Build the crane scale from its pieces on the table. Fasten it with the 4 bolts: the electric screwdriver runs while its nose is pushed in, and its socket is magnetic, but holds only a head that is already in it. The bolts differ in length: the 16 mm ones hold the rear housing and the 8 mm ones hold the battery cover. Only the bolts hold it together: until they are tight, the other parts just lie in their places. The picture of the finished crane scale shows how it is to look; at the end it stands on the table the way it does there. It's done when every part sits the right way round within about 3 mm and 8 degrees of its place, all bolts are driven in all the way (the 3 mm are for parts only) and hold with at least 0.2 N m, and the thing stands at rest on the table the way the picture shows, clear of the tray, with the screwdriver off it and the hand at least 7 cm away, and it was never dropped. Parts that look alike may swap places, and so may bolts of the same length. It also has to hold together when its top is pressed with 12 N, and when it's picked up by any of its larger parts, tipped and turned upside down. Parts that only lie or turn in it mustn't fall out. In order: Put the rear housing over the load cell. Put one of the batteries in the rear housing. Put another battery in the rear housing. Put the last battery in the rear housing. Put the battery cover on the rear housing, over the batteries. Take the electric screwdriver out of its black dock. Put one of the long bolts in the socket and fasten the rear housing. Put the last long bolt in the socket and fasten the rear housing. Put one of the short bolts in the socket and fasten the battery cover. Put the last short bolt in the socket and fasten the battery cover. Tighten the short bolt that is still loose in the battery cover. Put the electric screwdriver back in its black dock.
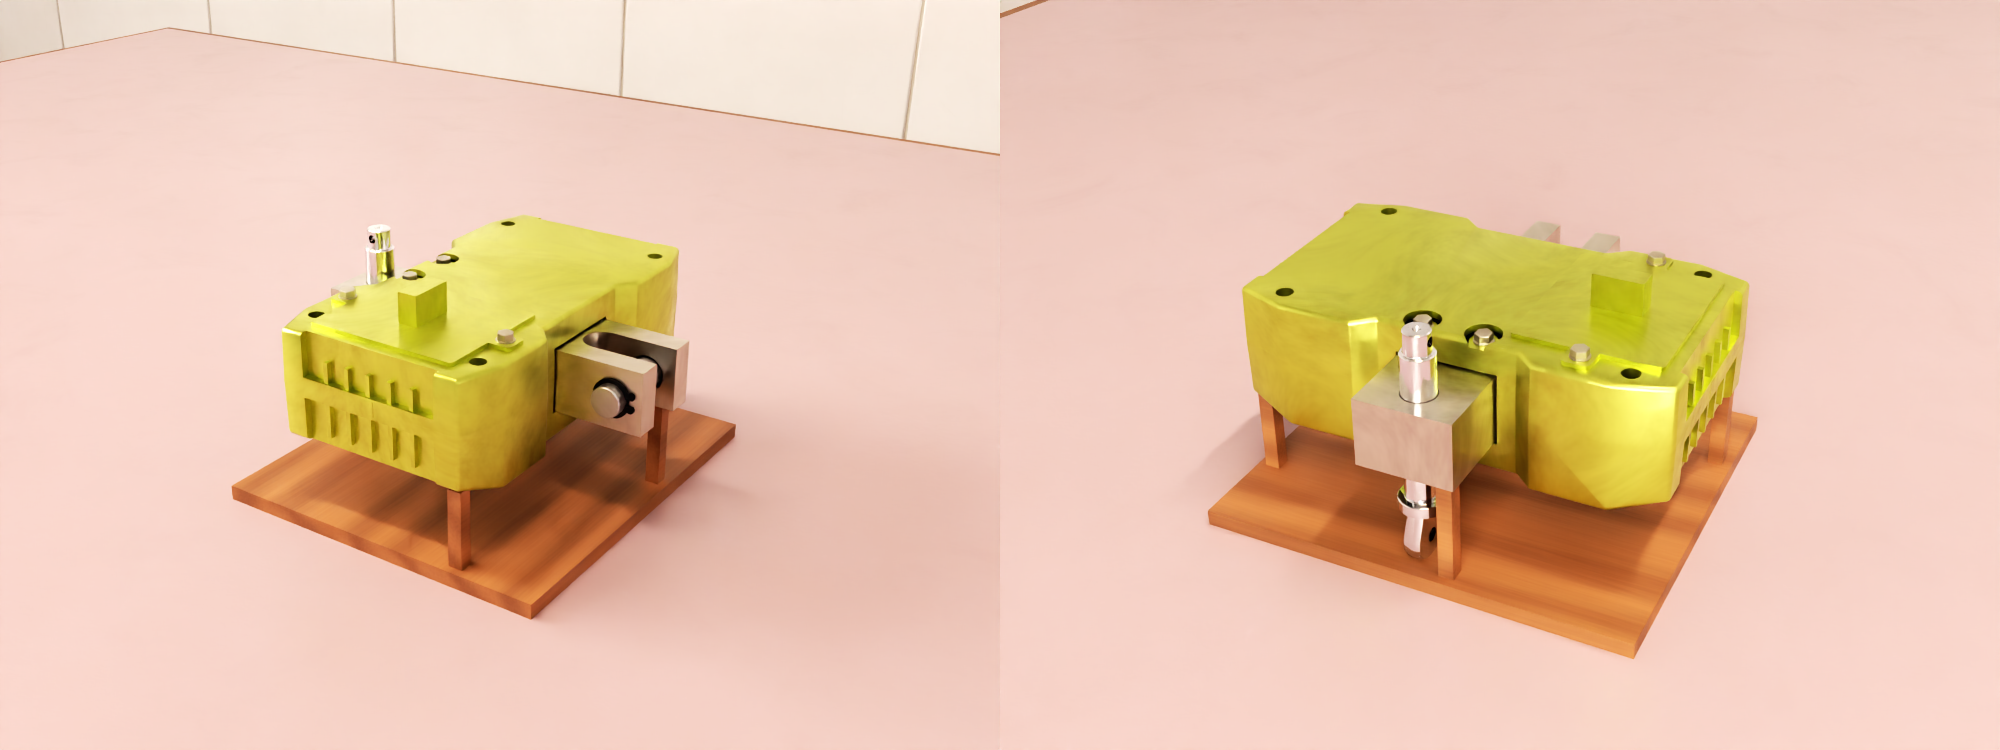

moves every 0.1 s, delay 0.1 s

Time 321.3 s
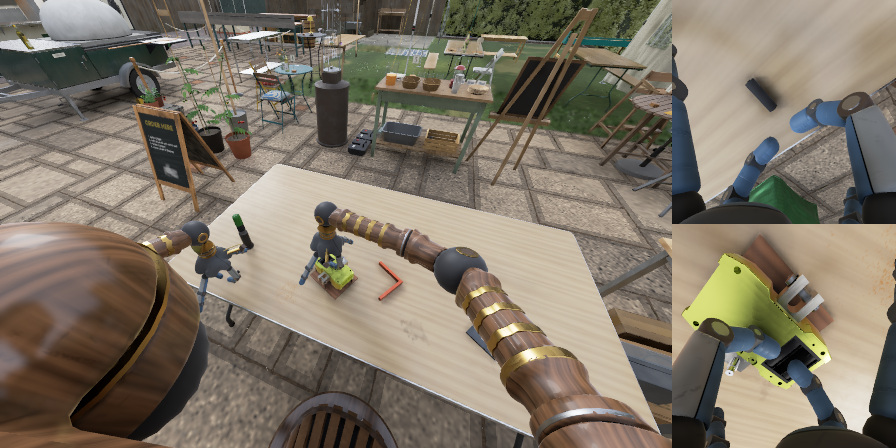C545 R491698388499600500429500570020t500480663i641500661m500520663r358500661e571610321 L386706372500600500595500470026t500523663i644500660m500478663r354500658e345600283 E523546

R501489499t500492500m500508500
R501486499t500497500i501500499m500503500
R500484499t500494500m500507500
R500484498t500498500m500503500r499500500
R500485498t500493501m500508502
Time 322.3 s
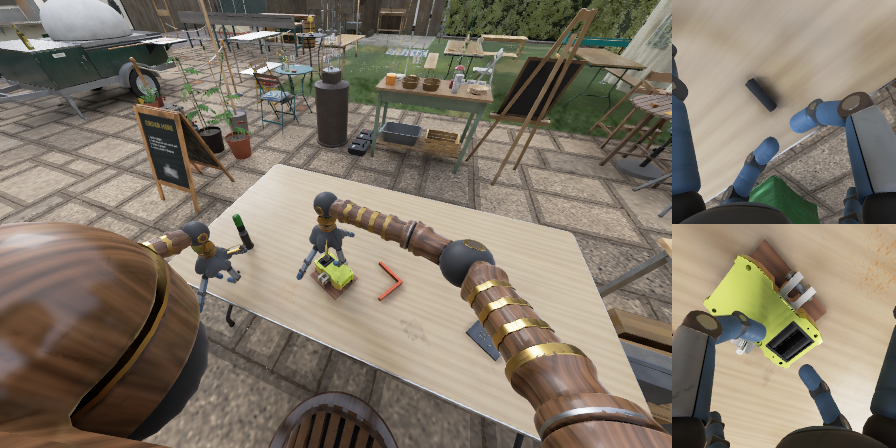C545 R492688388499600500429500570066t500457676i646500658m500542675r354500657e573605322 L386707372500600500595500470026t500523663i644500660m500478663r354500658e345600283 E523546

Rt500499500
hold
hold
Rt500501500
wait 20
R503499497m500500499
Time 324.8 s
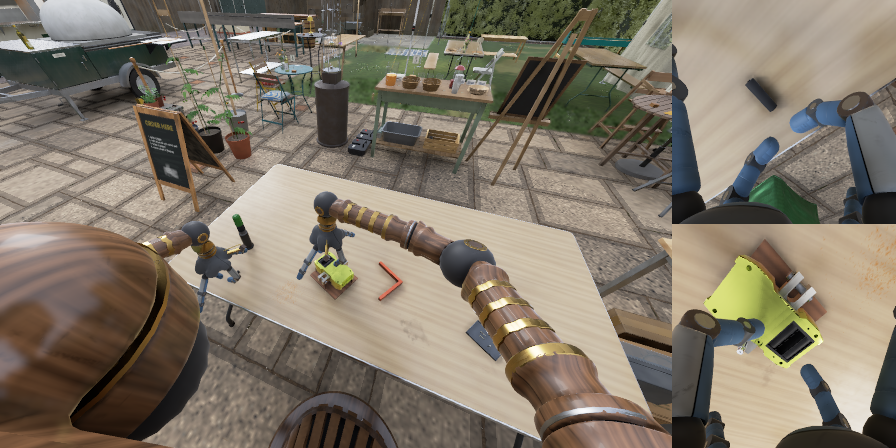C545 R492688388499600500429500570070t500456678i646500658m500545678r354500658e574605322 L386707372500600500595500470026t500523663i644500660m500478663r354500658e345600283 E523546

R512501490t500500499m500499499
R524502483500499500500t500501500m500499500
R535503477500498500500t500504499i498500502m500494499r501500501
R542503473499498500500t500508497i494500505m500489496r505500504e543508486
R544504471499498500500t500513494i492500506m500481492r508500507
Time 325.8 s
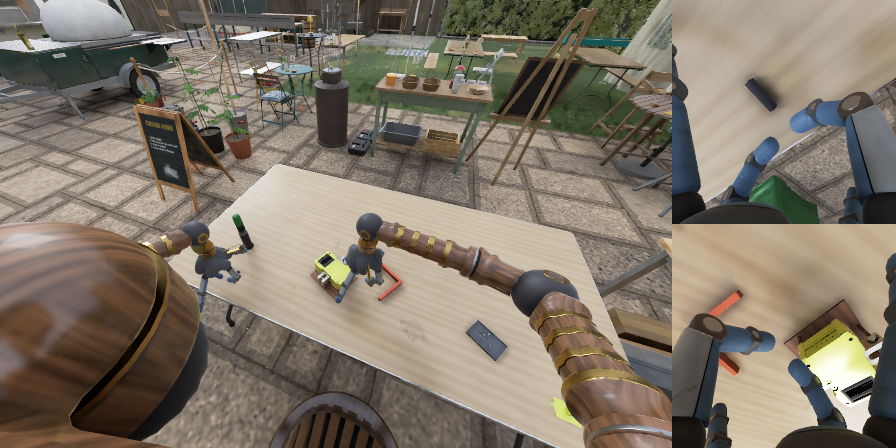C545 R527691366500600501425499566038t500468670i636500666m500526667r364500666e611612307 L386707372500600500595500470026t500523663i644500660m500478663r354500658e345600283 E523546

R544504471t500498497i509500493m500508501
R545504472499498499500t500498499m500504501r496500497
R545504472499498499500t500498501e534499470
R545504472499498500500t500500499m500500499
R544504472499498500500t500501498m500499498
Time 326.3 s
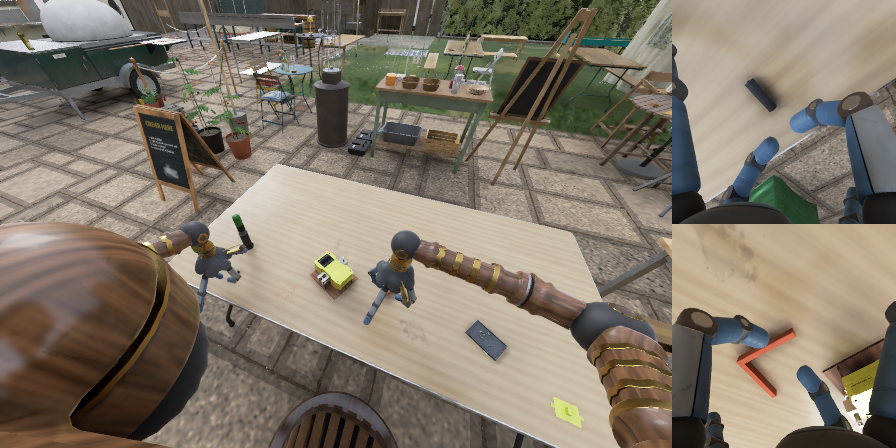C545 R551694351500600501422499563053t500464666i646500657m500536666r353500657e633614290 L386707372500600500595500470026t500523663i644500660m500478663r354500658e344600283 E523546

R544504472499498499500t500502498m500499500e530495466
R544504472499498499500t500503498i499500501m500496499r502500502
R543503472499498500500t500506497i495500504m500492497r506500505
R542504471499498500500t500509495i492500506m500486493r507500506e525491462
R543504471499498500500t500509495i492500507m500486489r508500506
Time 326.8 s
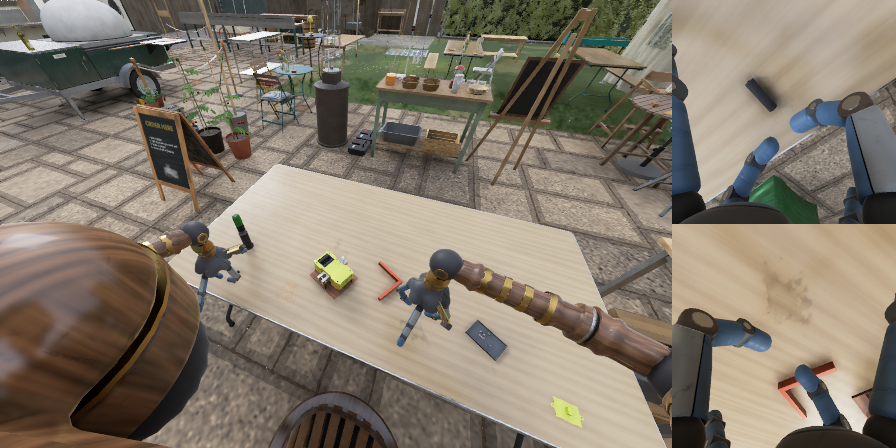C545 R576696335500600500419499559038t500471661i641500662m500528662r358500661e653611264 L386706373500600500595500470026t500523663i644500660m500478663r354500658e344600283 E523546

R544503472499498500500t500497502i499500501m500503500r502500502
R544503472499498500500t500495503i507500494m500507504r494500494
R544503472500498499500i505500495m500507506
R543504472500498499500t500501500i507500494m500502502e516485460
R543504472499498500500t500504499i503500497m500497499r497500498
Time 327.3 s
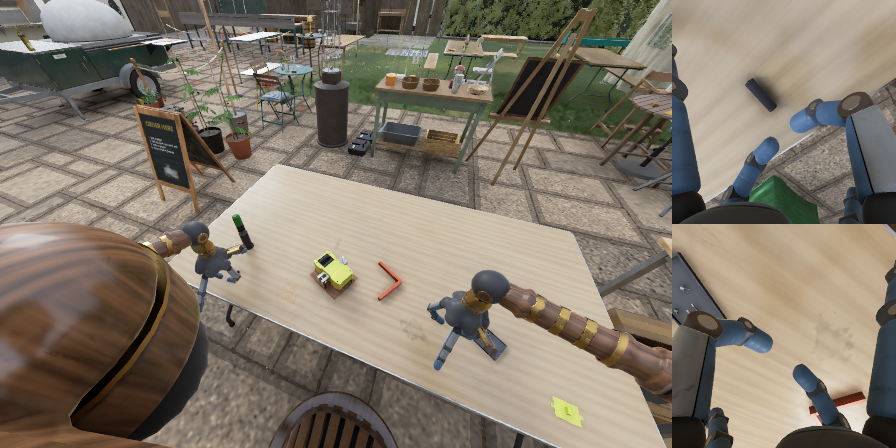C545 R598698322500600500417500556040t500469663i641500662m500529663r359500662e662606244 L385706373500600500595500470026t500523663i644500660m500478663r354500658e344600283 E523546

R543504471499498500500t500506497i499500500m500493496r501500500
R544503471500498500500t500507496i494500505m500489494r504500503
R544503471500498500500i492500506m500492496r508500506
R545503471500498500500t500505498i492500506m500493496r508500506e506482462
R545504472500498500500t500502501i492500506m500498500r508500506
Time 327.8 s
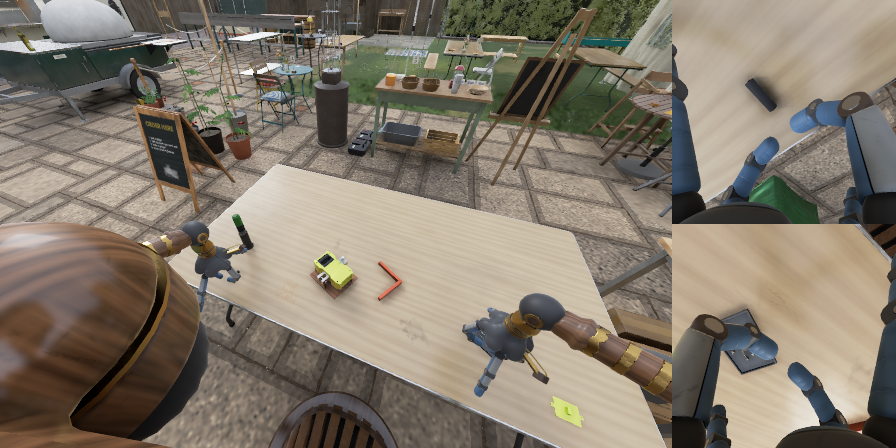C545 R622700306500600500415500552022t500478658i637500665m500519657r364500665e668598220 L385706373500600500595500470026t500523663i644500660m500478663r354500658e344600284 E523546

R544504472t500502501i492500505m500498500r508500505
R543505470500498499500i492500505m500500502r508500505
R543505471t500497504i499500500m500507506r501500501
R544503472499498500500t500496503i518500486m500506505r482500486
R544503472499498500500t500499501i517500488m500501502r483500487e497485476
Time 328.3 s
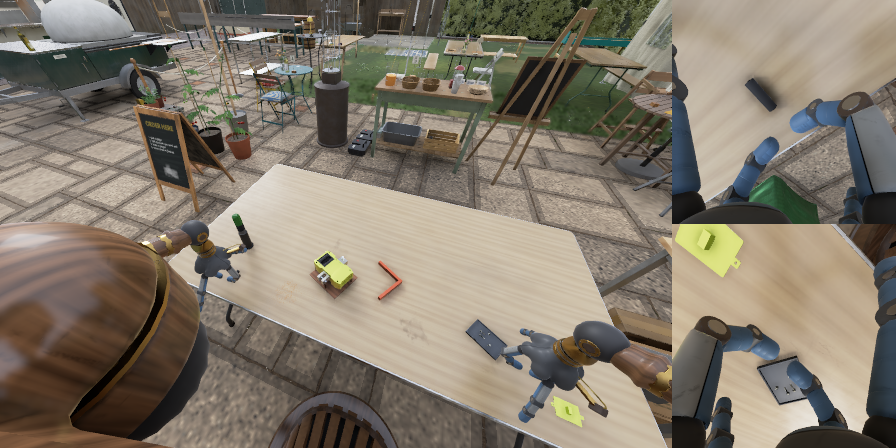C545 R646702292500600500413500549023t500478661i628500671m500520661r372500671e669589200 L385706373500600500595500470026t500523663i644500660m500478663r354500658e344600284 E523546

R543504473500498500500t500503498i506500496m500495497r494500495
R542504474500498499500t500507496i492500506m500490494r508500506
R538504476i492500506r508500506
R529502481500499500500t500505498i492500506m500493496r508500506
R518500488t500496504i499500501m500507506r501500500
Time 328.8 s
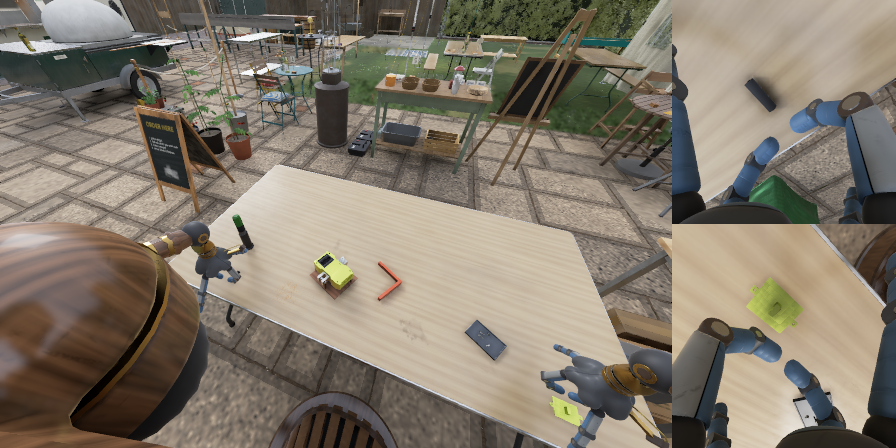C545 R668706278500600499411500546011t500483659i635500667m500513657r366500667e667585187 L385707373500600500595500470026t500523663i644500660m500478663r354500658e344601284 E523546

R509499494i512500490r488500490e500495498
R502499498500500499500t500496504i512500490r487500490
Ri511500491r489500492
hold
Rr499500499
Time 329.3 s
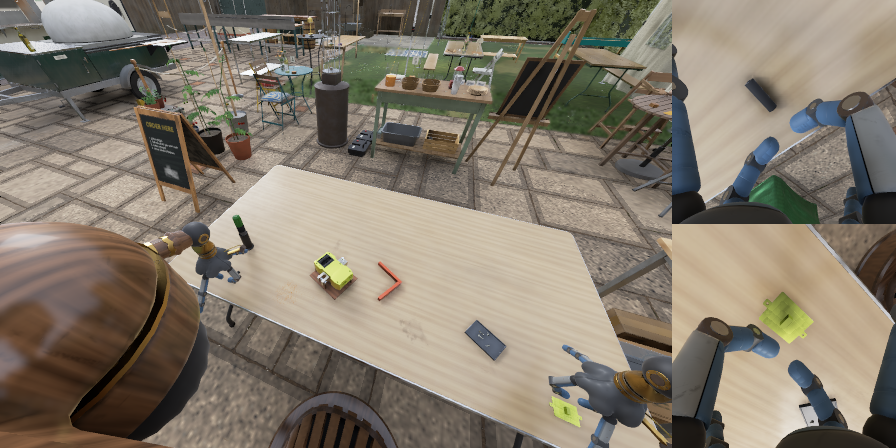C545 R671706276500600499411500545022t500479663i646500658m500521663r354500658e666583185 L385707373500600500595500470026t500523663i644500660m500478663r354500658e344601284 E523546

hold
R500500499
Rr496500497
hold
Rr497500497
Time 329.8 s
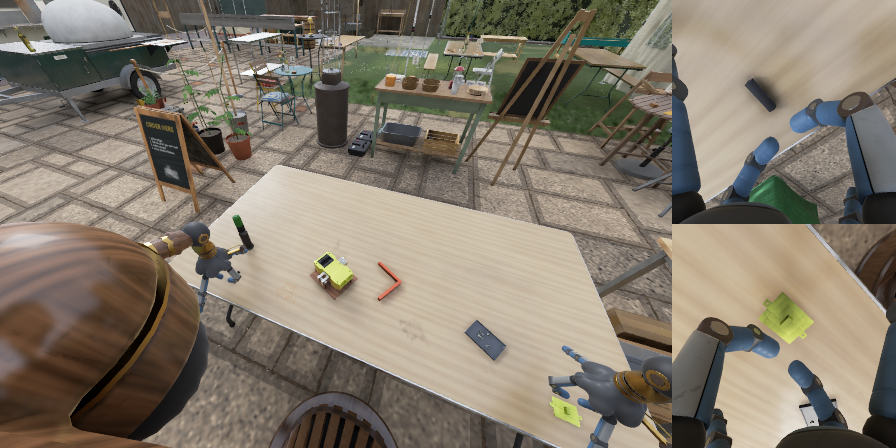C545 R671706276500600499411501545022t500479663i647500657m500521663r356500659e666584185 L385707373500600500595500470026t500523663i644500660m500478663r354500658e344601284 E523546

hold
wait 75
L500501501
L503505509500503500500e501493517
L505510517500507500500e503487530
L506513520500508500500
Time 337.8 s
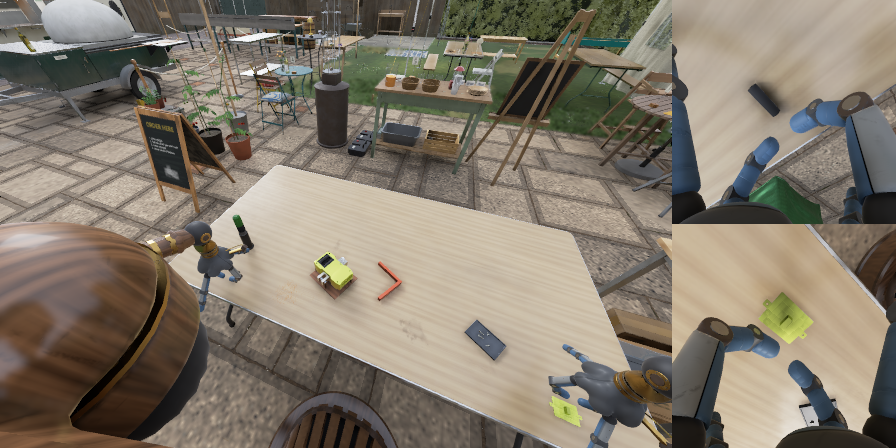C545 R671706276500600499411501545022t500479663i647500657m500521663r354500657e666583186 L386709376500600500594500467026t500523663i644500660m500478663r354500658e344600287 E523546

L506515519500508500500
L505515511501505500500e507507516
L501511504501502500500
L500507501
L500504500
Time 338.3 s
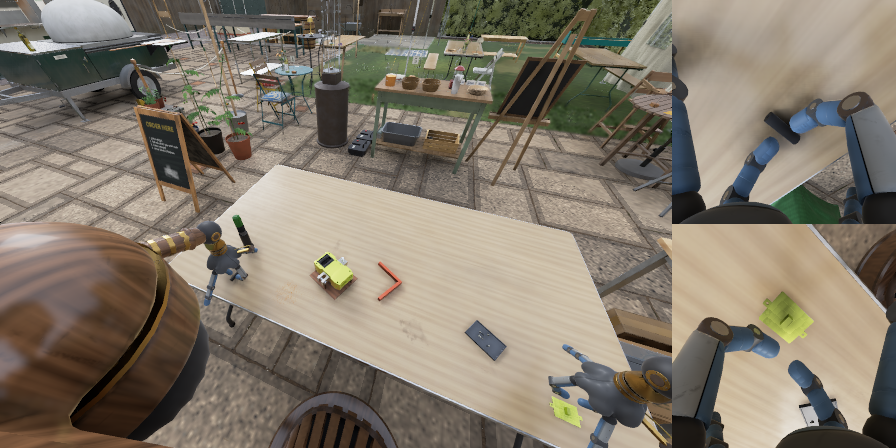C545 R671706276500600499411501545022t500479663i647500657m500521663r354500657e666583185 L388717383500600499591500458026t500523663i644500660m500478663r354500658e348601298 E523546

L500503500
L500502500
hold
L499500499
hold
hold
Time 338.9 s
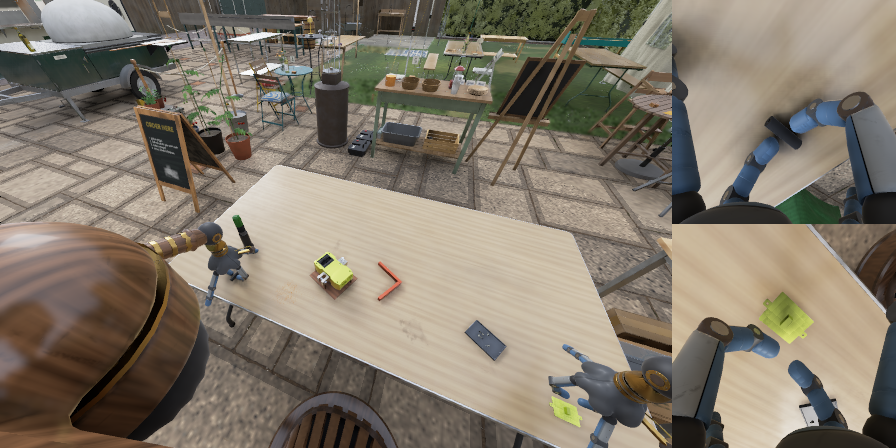C545 R671706276500600499411501545022t500479663i647500657m500521663r354500657e666584185 L388718383500600500591500458026t500523663i644500660m500478663r354500658e348602298 E523546

L500499499
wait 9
Lt500497500i502500498m500503500
Lt500495500m500505500
Lt500495500m500505500
Lt500495500i503500497m500505500
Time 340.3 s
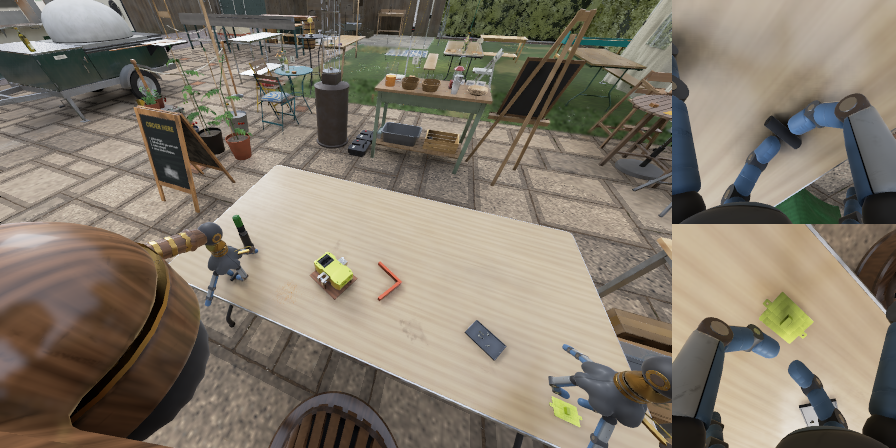C545 R671706276500600499411501545022t500479663i647500657m500521663r354500657e666584185 L388718383500600500591500458019t500519663i643500661m500481663r354500658e348602298 E523546

Lt500495500m500505500
Lt500495500m500505500
Lt500495500m500506500
Lt500499499m500502498
Lt500498498i502500498m500505496r502500502
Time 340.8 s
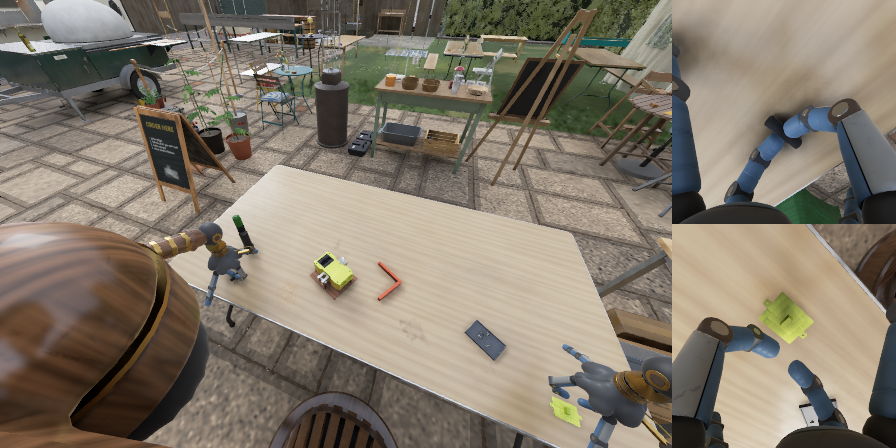C545 R671706276500600499411501545022t500479663i647500657m500521663r354500657e666584185 L388718383500600500591500458008t500513664i642500661m500486665r354500658e348602298 E523546

Lt500496496i498500501m500508493r507500506
Lt500495496i494500505
Lt500495496i493500505m500508494r508500506
Li495500504m500508495r508500506
Li495500503r508500506
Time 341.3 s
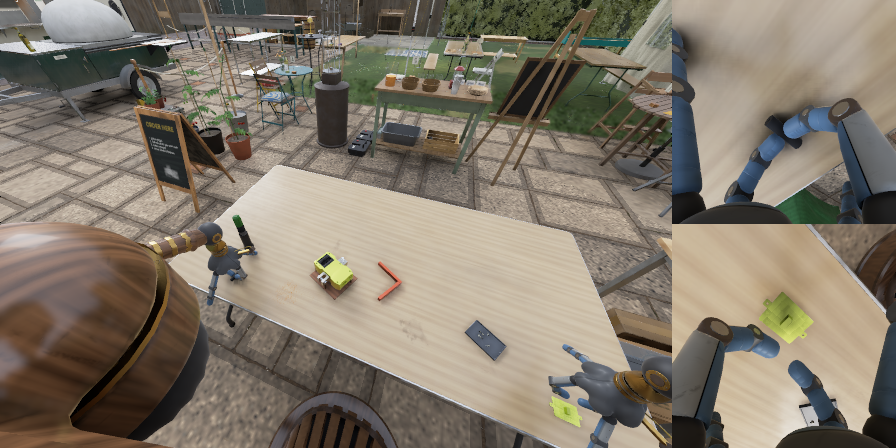C545 R671706276500600499411501545022t500479663i647500657m500521663r354500657e666584185 L388718383500600500591500458007t500513663i634500667m500487662r363500665e348602298 E523546

Li494500504r508500505
Lr508500505
Li493500504r508500505
Lr508500505
L499498499i494500504r507500504
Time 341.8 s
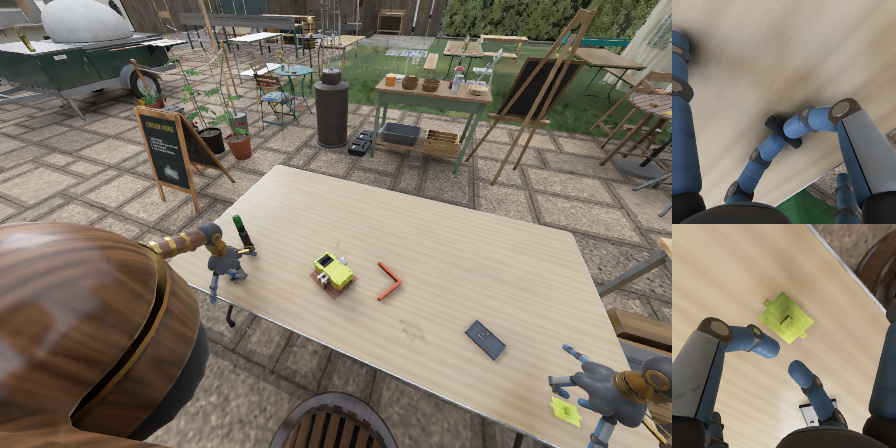C545 R671706276500600499411501545022t500479663i647500657m500521663r354500657e666584185 L388718383501600500591500458007t500513663i630500670m500487663r376500673e348602298 E523546

L499491499i492500505r504500502
L500484499m500507495
L501482499i497500501r502500500
L500486498i499500500
L500492498i498500501r503500501
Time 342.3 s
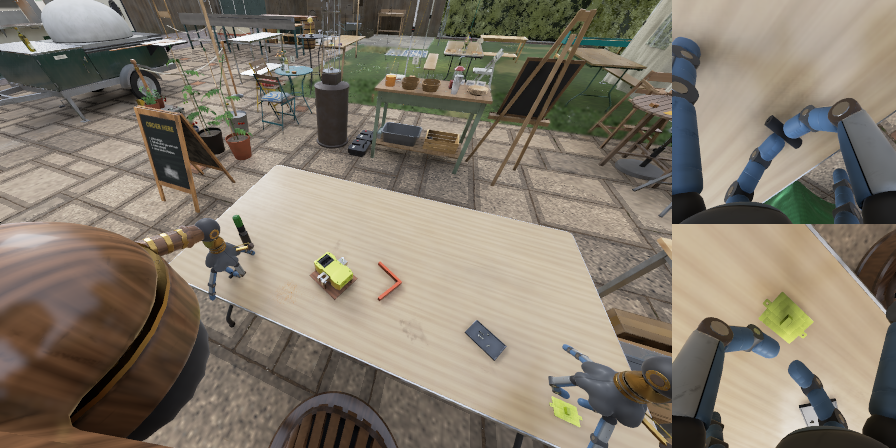C545 R671706276500600499411501545022t500479663i647500657m500521663r354500657e666584185 L388712383500600500591500458007t500513663i622500674m500487663r381500676e347599297 E523546

L500497499t500494496i496500502r503500501
hold
hold
Li498500501
Li498500501
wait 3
Li499500500
hold
Li499500500
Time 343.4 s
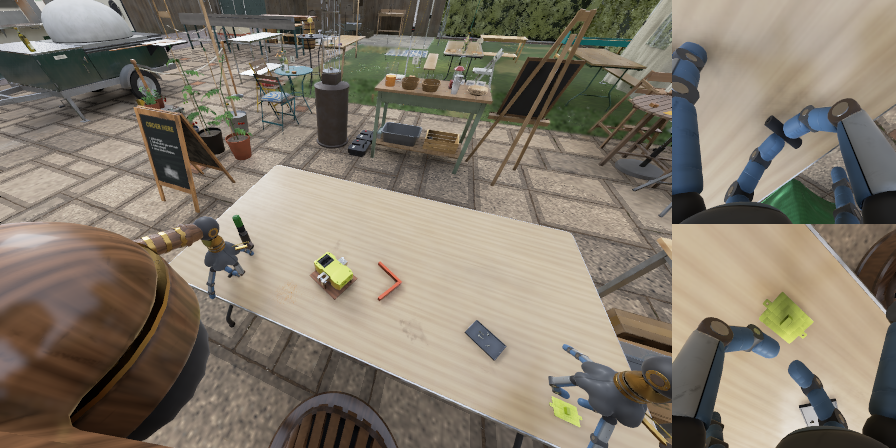C545 R671706276500600499411501545022t500479663i647500657m500521663r354500657e666584185 L388711383500600500591500458007t500513663i616500677m500487663r385500677e346598297 E523546

Li499500500
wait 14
Lm500507496
hold
hold
Lm500507495
L503495500
L509485500e499491506
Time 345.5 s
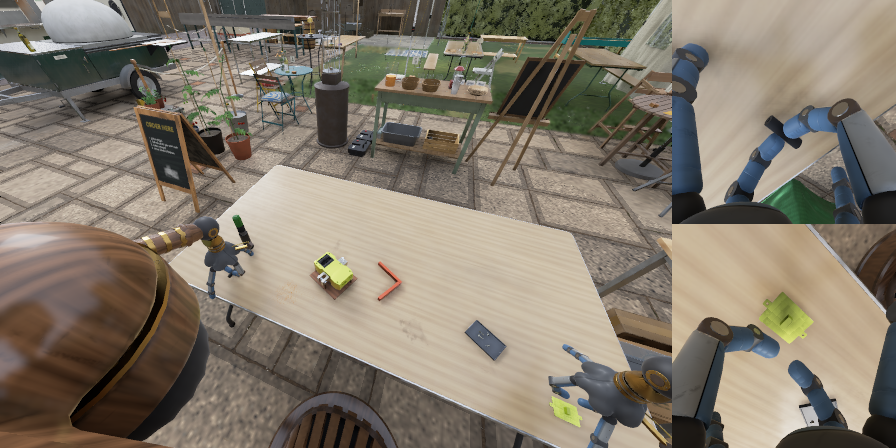C545 R671706276500600499411501545022t500479663i647500657m500521663r354500657e666584185 L388711383500600500591500458007t500513663i615500677m500487663r385500677e346598297 E523546

L516474501500501500500
L524465502
L530463502500504500500
L532467502499511500500e503481520
L532475502499519500500
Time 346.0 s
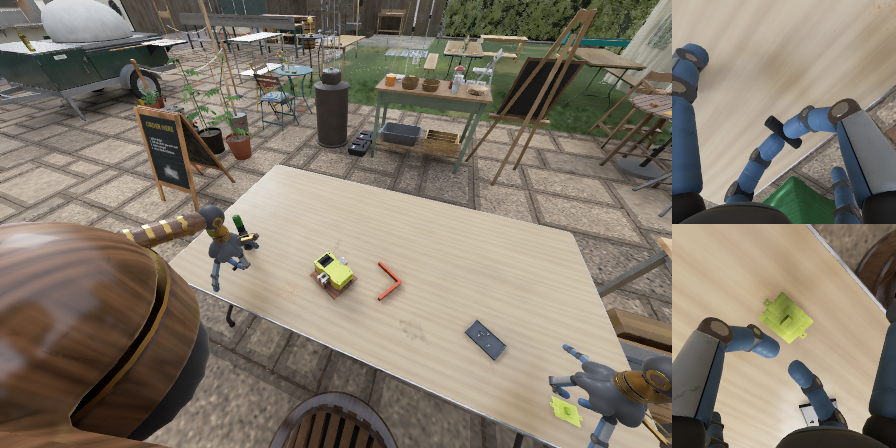C545 R671706276500600499411501545022t500479663i647500657m500521663r354500657e666583185 L399696384500600500589500455007t500513663i615500677m500487663r385500677e346592300 E523546

L534483503499528500500
L536490502499535500500e511487531
L537495502499542500500
L536497502498546500500
L537498502498547500500e519489535
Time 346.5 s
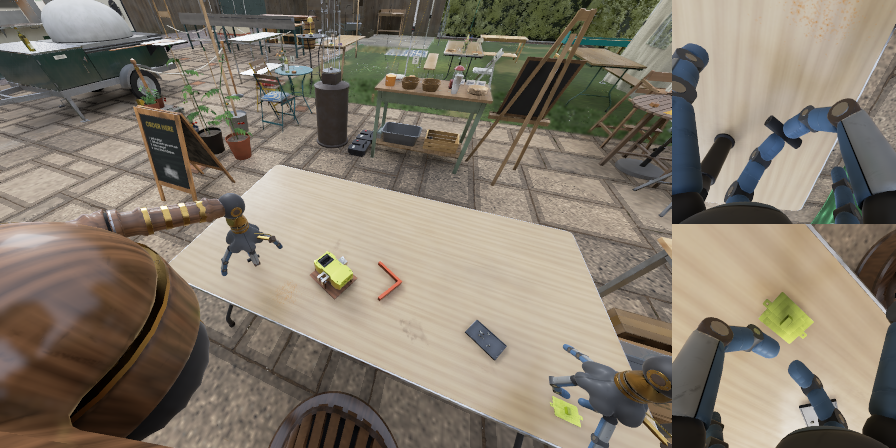C545 R671706276500600499411501545022t500479663i647500657m500521663r354500657e666583185 L418688386499600499551500414007t500513663i615500677m500487663r385500677e350583315 E523546

L536499502498547500500
L536500502498547499500t500494495e522490534
L537501501498547499500
L537500501498547499500
L537499501497547499500e528493532
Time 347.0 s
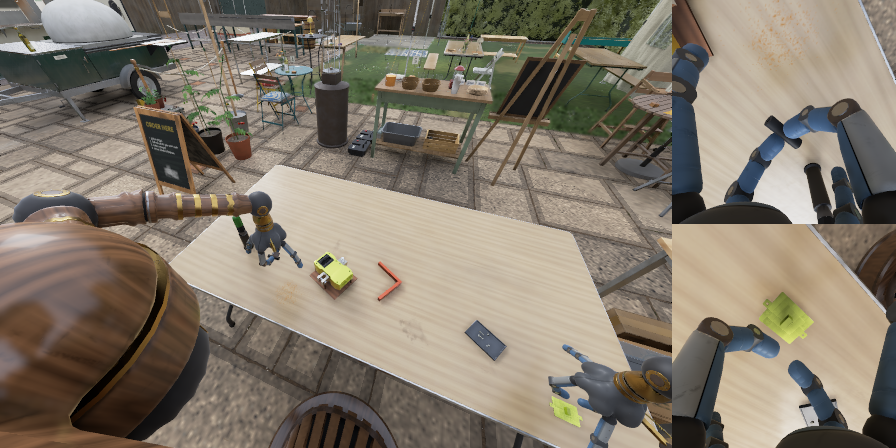C545 R671706276500600499411501545022t500479663i647500657m500521663r354500657e666583185 L438688387497600497463496407007t500513663i615500677m500487663r385500677e361578333 E523546

L536499502497546499500
L537499502498546499500e530493531
L537499501498547498500
L537497502497547498500
L537497503497547498500e535495527
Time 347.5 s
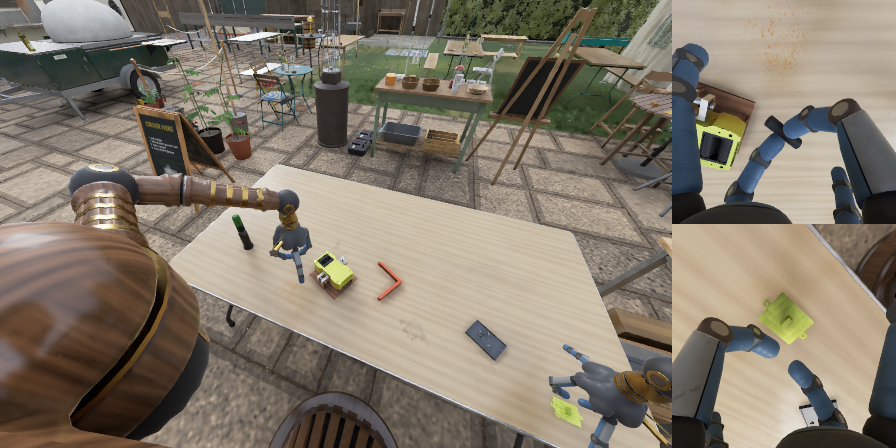C545 R671706276500600499411500545022t500479663i647500657m500521663r354500657e666583184 L458687388495600496404494471007t500513663i615500677m500487663r385500677e376573349 E523546

L537501502497547498500
L536501502497547498500e536499523
L534503501497542498500
L532509501498533498500
L526515500498522499500
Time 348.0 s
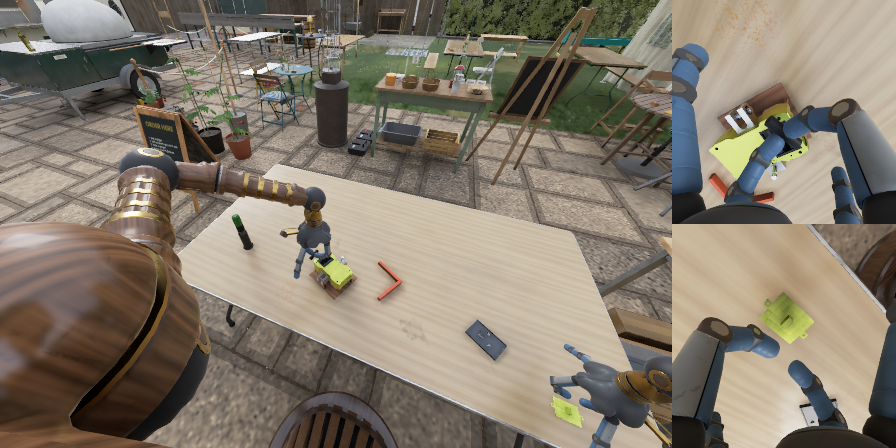C545 R671705276500600499411500545022t500479663i647500657m500521663r354500657e666583184 L478688389494600494417498555007t500513663i615500677m500487663r385500677e394572362 E523546

L518516500499510499500
L511513500
L504506499e508503503
hold
L499499500501500500500
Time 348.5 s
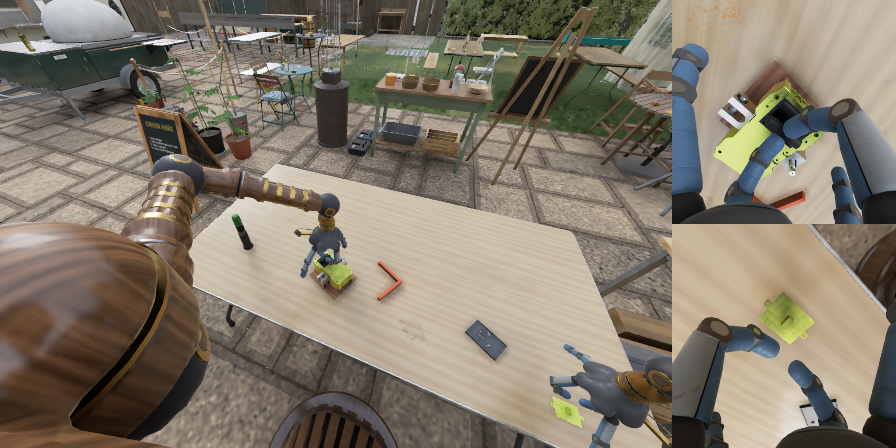C545 R671705275500600499411500545022t500479663i647500657m500521663r354500657e665583184 L487695390493600493430501571007t500513663i615500677m500487663r385500677e403578366 E523546

hold
hold
hold
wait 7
Lm500507496
hold
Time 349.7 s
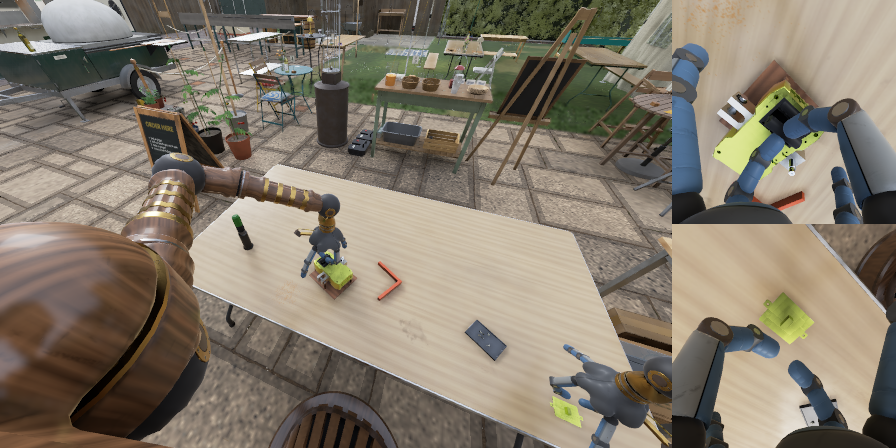C545 R671706276500600499411500545022t500479663i647500657m500521663r354500657e665583184 L487695390493600493430500571007t500513663i615500677m500487663r385500677e403577366 E523546

hold
hold
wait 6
L498501499
L498504500500501500500
L498506501
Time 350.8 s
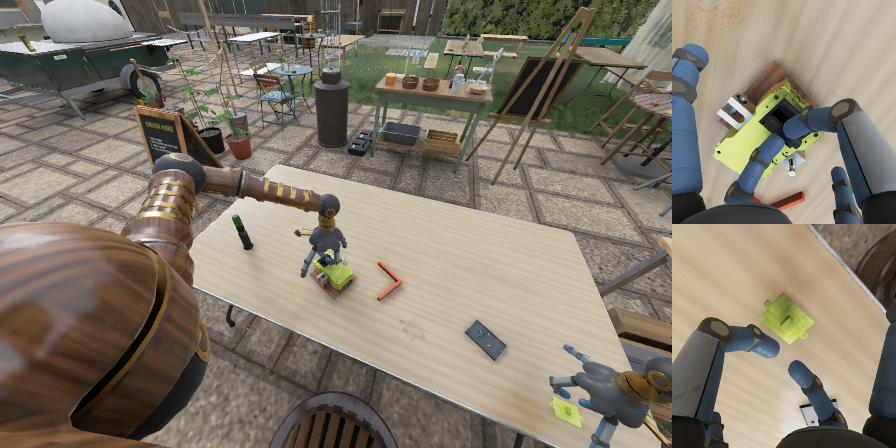C545 R671706276500600499411500545022t500479663i647500657m500521663r354500657e665583184 L487695390493600493430500571007t500513663i615500677m500487663r385500677e403578366 E523546

L499506501
L499504500
L500502500501500499500
L500501500502500498500
L499501499504500495500
